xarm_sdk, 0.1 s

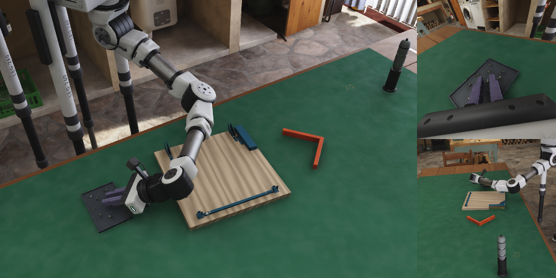R 507 -428 26, -85 -25 -47, -29 96 0, 14. Base. Camera 1080 -940 896, -34 66 -67, 89 46 0
arm.set_servo_cartesian([507.4, -428.0, 25.6, 179.9, -62.0, -163.3])
arm.set_gripper_position(105)
base.move(0.0, 0.0, 0.0)

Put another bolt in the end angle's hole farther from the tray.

arm.set_servo_cartesian([504.8, -429.4, 20.6, 180.0, -62.0, -163.4])
arm.set_gripper_position(182)
